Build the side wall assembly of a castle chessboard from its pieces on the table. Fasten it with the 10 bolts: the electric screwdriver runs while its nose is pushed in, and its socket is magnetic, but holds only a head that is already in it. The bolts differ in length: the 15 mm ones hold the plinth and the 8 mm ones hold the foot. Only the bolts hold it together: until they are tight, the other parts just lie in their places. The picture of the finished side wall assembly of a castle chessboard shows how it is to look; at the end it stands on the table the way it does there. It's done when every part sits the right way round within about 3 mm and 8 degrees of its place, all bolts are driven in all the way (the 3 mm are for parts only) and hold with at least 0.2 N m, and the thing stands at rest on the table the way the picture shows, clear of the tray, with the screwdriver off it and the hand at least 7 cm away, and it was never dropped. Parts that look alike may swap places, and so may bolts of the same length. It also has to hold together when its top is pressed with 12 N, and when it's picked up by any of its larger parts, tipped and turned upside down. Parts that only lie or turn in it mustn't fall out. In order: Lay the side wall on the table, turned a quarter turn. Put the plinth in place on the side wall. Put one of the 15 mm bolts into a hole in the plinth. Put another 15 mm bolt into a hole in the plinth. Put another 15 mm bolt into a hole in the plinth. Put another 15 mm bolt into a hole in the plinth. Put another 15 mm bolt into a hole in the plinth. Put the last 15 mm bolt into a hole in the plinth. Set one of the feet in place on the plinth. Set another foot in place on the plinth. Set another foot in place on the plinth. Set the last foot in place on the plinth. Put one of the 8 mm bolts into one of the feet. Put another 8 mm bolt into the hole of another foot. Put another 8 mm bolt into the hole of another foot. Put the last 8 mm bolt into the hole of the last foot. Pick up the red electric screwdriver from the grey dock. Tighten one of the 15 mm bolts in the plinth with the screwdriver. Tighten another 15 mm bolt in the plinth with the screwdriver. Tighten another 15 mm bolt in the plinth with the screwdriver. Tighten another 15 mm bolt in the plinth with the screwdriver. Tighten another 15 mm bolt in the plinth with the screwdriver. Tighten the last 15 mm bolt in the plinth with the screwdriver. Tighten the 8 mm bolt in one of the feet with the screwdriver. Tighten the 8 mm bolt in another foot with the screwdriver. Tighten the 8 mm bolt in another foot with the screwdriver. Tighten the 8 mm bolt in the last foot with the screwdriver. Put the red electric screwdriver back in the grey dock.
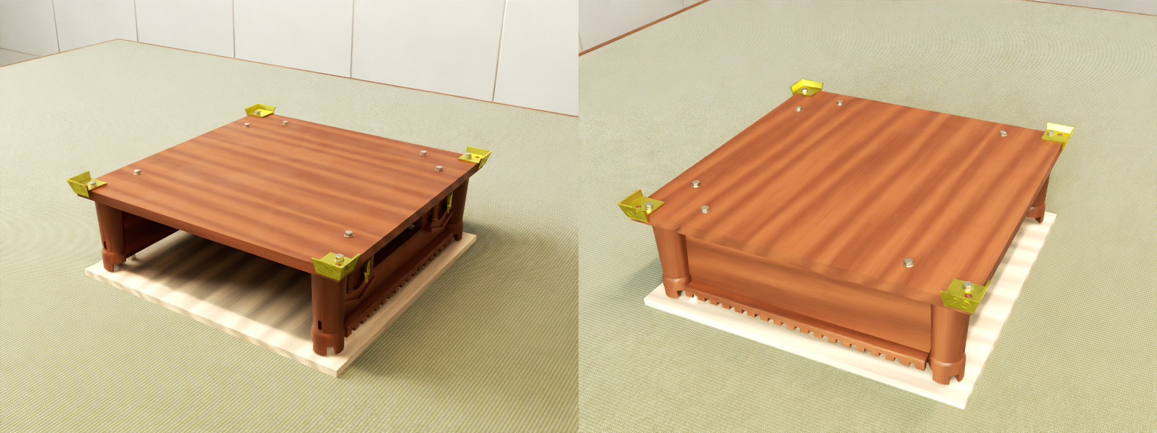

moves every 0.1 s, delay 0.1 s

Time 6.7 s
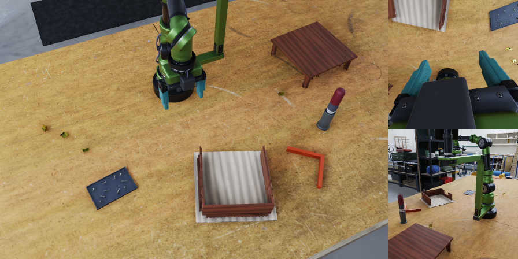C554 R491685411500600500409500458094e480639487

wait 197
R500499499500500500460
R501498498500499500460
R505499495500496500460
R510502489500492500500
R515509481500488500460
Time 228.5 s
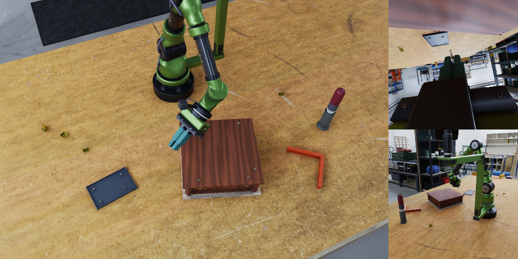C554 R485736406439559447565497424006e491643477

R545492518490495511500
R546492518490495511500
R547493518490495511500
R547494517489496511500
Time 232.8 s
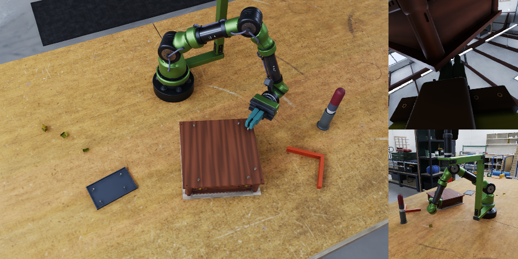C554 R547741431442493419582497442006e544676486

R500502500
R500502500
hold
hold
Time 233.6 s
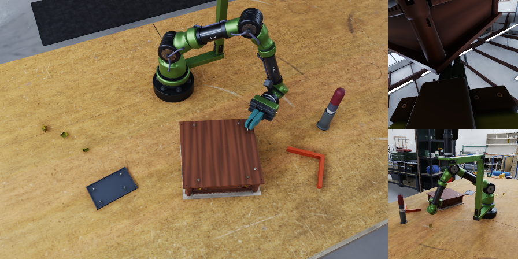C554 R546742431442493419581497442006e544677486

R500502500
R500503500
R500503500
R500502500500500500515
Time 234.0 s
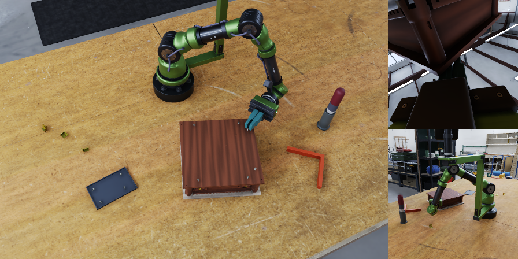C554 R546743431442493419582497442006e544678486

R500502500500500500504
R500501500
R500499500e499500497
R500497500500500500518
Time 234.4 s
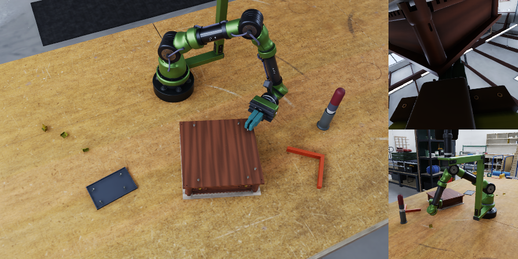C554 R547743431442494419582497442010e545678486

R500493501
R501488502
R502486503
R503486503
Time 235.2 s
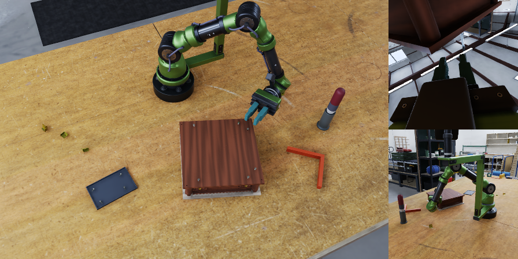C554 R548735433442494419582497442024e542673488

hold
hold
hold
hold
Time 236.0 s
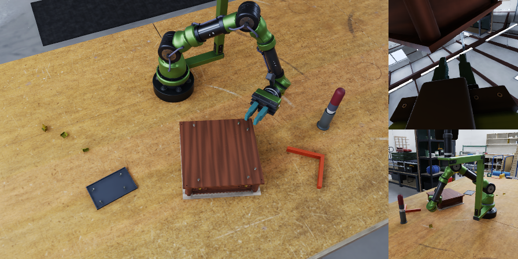C554 R547735433442493419582497442024e542672488

hold
hold
hold
hold
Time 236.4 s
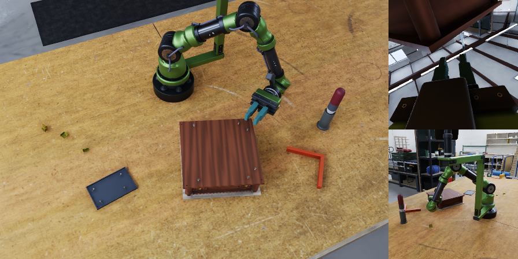C554 R547735433442493419582497442024e542672488

hold
hold
hold
hold
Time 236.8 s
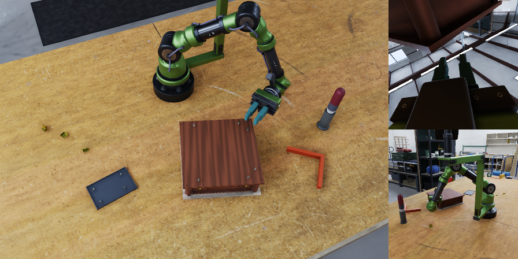C554 R547735433442493419582497442024e542672488

hold
hold
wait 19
R500500500500500500540
R501498501500500499540
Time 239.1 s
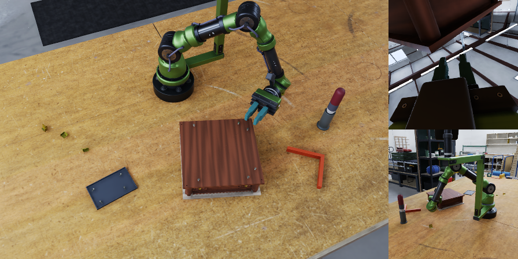C554 R547735433442493419582497442024e542672488

R503497503502500498540
R507496511507501495540
R513496519512503491536
R521499529517505487500
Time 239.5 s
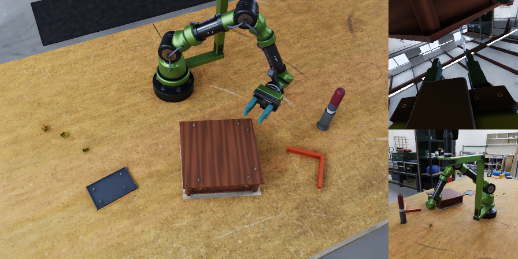C554 R550734436441502419581497441055e540670489

R528504537521506483500e488487496
R531508542524507479500
R532509543525507478500
R534512545525507477500
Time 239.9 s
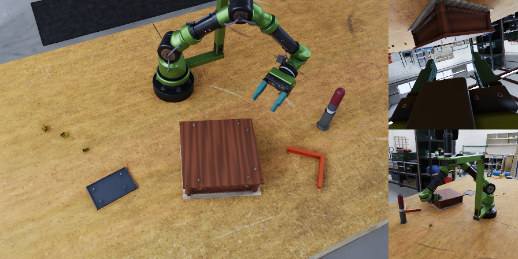C554 R561736453440543432574497433070e535664488

R535514547524507476500
R535516547523507475500
R536517546522507475500
R536518545521507475500e495503481
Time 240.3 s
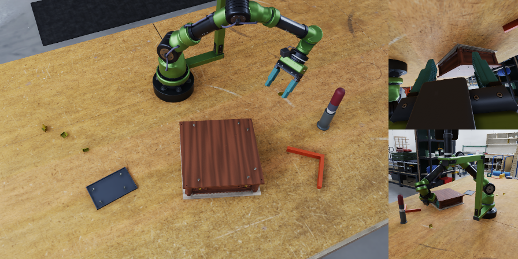C554 R576742473457581460566498425070e532662483

R535519542520507476500
R528518534516506481500
R521517526512504486500
R512513516507503491500
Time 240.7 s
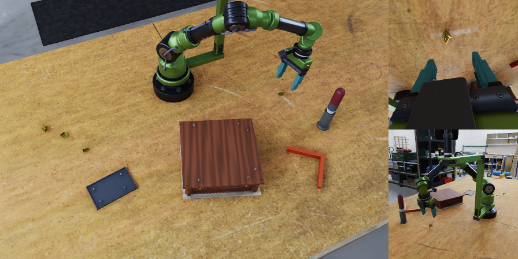C554 R589749489482598487558500419070e531664476

R505508507503502495500
R502504502
hold
hold
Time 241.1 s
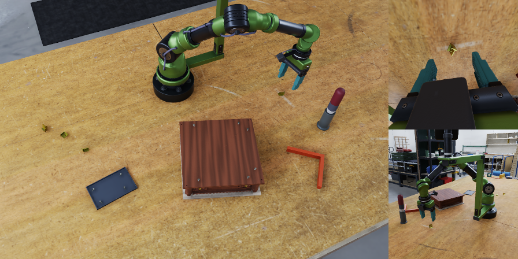C554 R592752493488599492557500418070e531665474

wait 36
R500500500500499500470
R500500500500498500500
R499501501499496502500
R498502501497491504500
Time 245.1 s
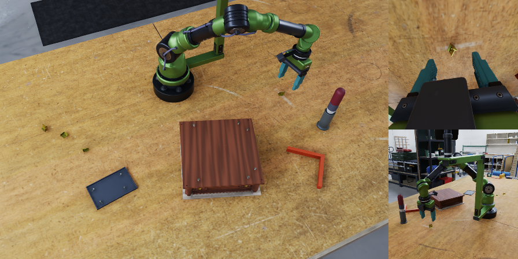C554 R592752492489599491558500418070e531665474

R497503501495485506500
R496505501492478508500
R496508502490473509500
R496509503488470508500
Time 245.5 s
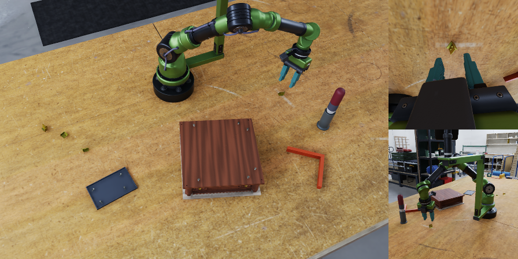C554 R591754493483597481574500433040e534666478

R496509503486470507500
R497509503486471506500
R499510503486472504500e505502517
R499509503488476502500
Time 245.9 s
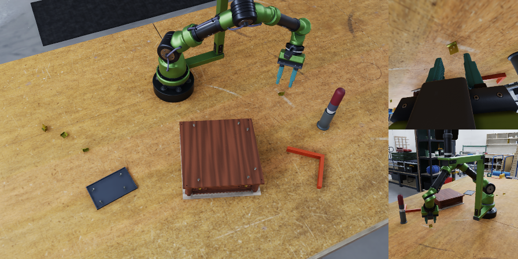C554 R589758494487589455596500472040e538667488

R499507502492483501500
R500505501495490501500
R500503501497495500500
R500502500499498500500
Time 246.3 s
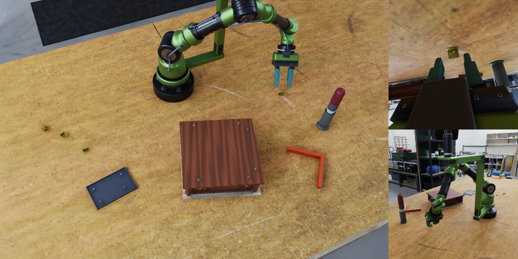C554 R589761495499581442600500499040e538667492

hold
hold
hold
hold
hold
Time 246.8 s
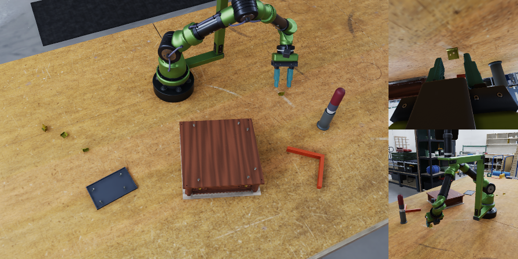C554 R589761495501581441600500501040e539667493

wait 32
R500500500500500500494
R500501500
R500502499
R500505497
R499508494
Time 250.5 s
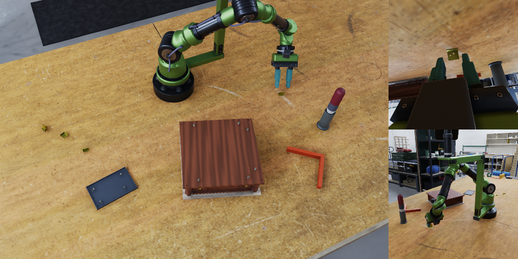C554 R589762495501581441600500501034e539668492

R499509493500501500500
R500508494
R501506495
R501505496
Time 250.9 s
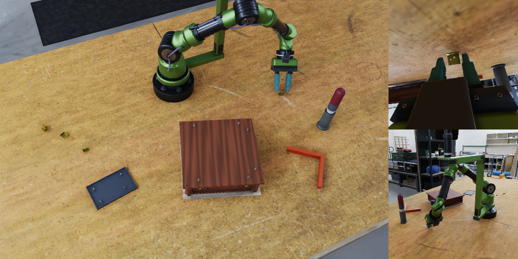C554 R589766492500581441600500500034e540669491

R500504497
R500503498
R500502498
hold
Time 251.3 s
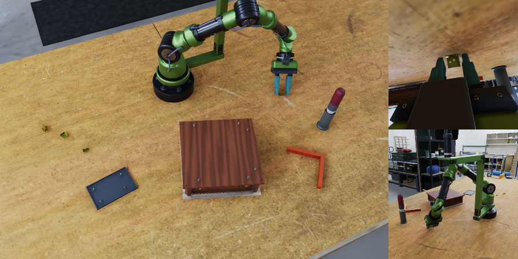C554 R589767491500581441600500500034e540670491

hold
R500500500500500500466
hold
hold
hold
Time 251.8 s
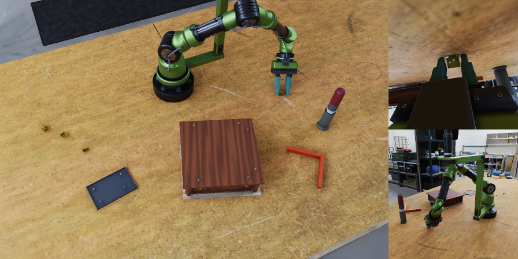C554 R589767491500581441600500500024e540670490

hold
hold
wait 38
R500498500
R500496500
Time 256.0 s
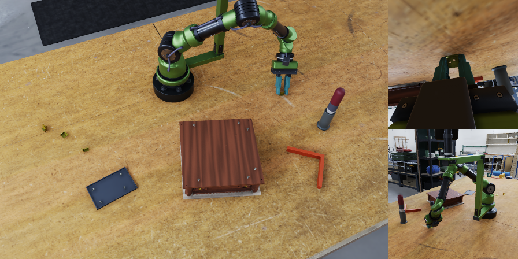C554 R589767491500581441600500500022e540670490

R499491499
R498487497501500501500
R494484490504502505500
R489484482507504510500
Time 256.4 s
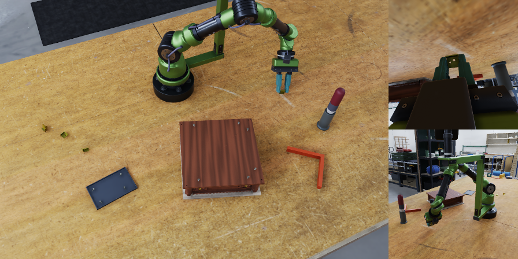C554 R588763490499582442600501500022e539668490

R484487473513505514500
R480492466519506516500
R481497463524506514500
R484499465527506510500e483508454
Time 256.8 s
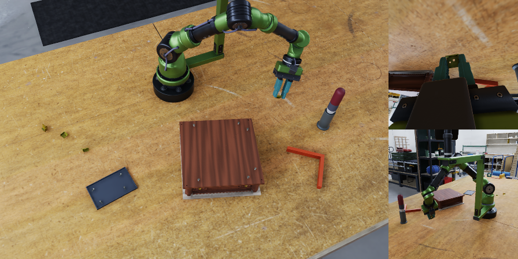C554 R581758477477590463597523495022e533665479

R489501465528505504500
R494502465528504498500
R500502463526503491500
R504502460523503486500
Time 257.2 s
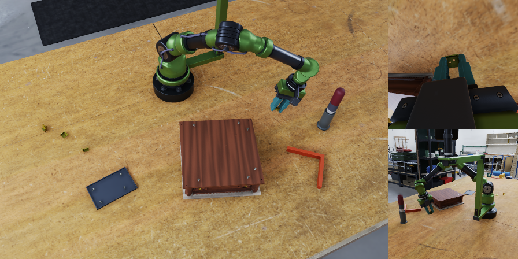C554 R577758461472596504596528499022e525669460

R506506461518502484500
R507511464513502483500
R505514474508502487500
R503515484504501492500
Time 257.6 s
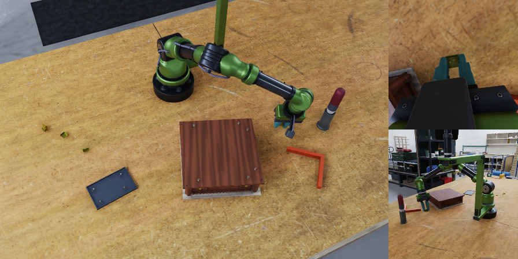C554 R580762445495596529600505500022e513676444

R502513493501500496500
R500510498
R499507500500500500500
R500505500
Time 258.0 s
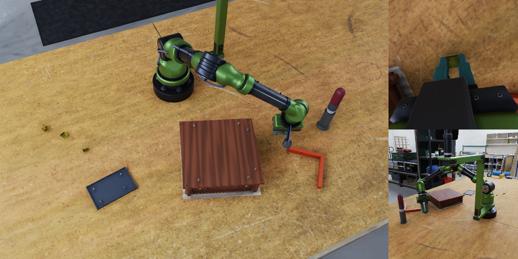C554 R580767443500595531600500500022e511680440

R500503499
R500502500
hold
hold
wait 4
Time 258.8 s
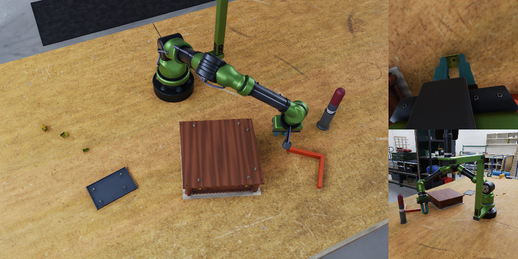C554 R580768443500595531600500500022e511681439

hold
hold
hold
hold
R500501500500500500515
R500501500500500500512
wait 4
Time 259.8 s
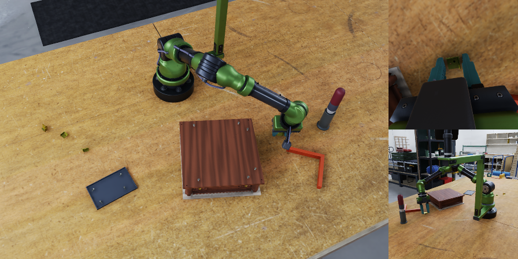C554 R580768443500595531600500500034e511681439

R500499500
R500496499
R500492497
R500487496499500500500
R499485497496500500506
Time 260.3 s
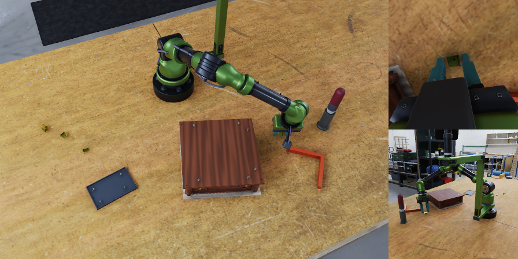C554 R580766442500595531600500500034e511680440

R500487499490500500500
R500491500484500500500
R500494502481500500500
R500496502483500501500e503482517
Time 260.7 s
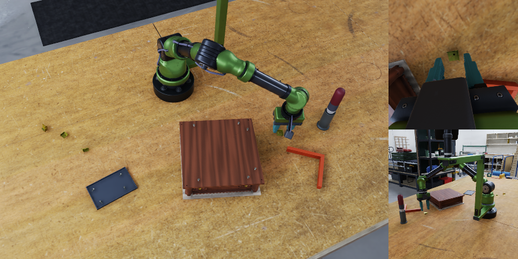C554 R580761441500599514600499500040e510673444

R501498502489500501500
R501499501495500500500
hold
hold
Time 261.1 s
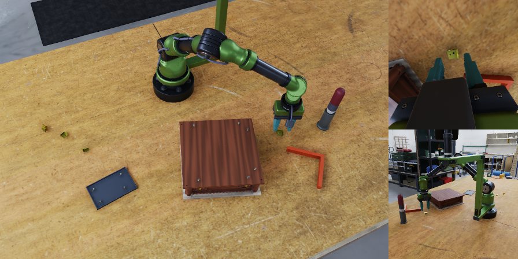C554 R581760442500600500600500500040e512667450

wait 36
R500500500500500500494
R500502500
R500504501
R499507501
R499510500
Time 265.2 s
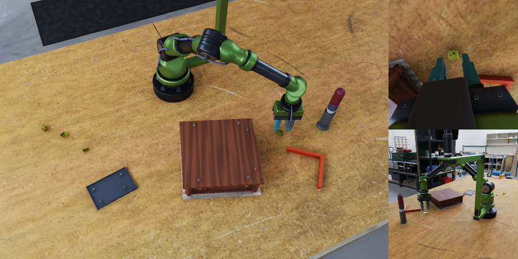C554 R581761442500600500600500500034e512668449

R500511500
R500510500
R500508500
R500506500
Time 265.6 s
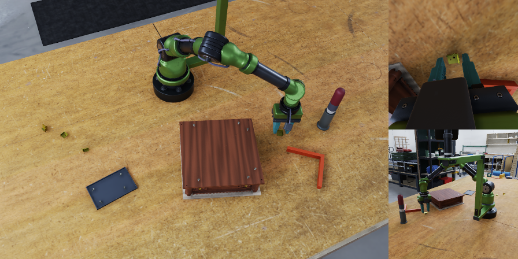C554 R580765442500600500600500500034e513670448

R500504500
R500504500
hold
R500502500
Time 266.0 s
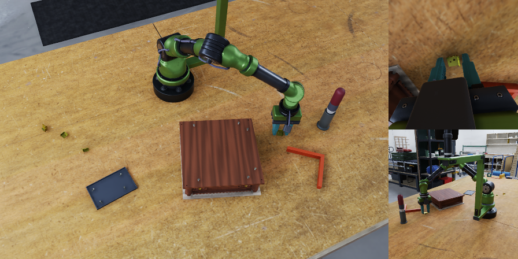C554 R580767442500600500600500500034e514671448

R500501500500500500466
hold
hold
hold
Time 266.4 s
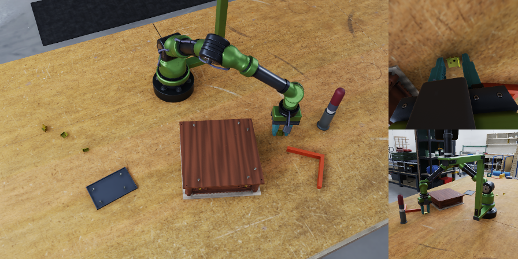C554 R580768442500600500600500500034e514671448

hold
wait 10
R500499500
R500497500
R499493500
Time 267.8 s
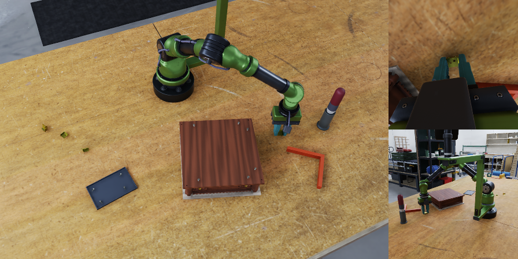C554 R580768442500600500600500500023e514671448

R498489500
R494484501
R486478500500499500500
R477474500500498500500
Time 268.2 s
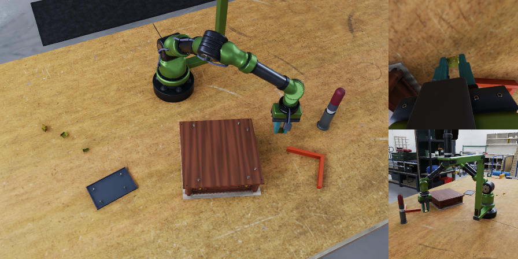C554 R579763443500600500600500500023e511668449

R468470501500498500500
R461469502500497501500
R459471503501497501500
R462475504501497501500
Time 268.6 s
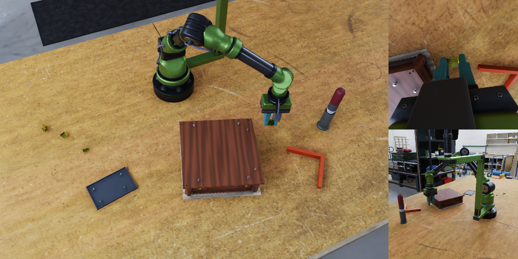C554 R566751443501600499600499504023e498656454

R468482503
R476488502500498500500
R486495501
R493499500
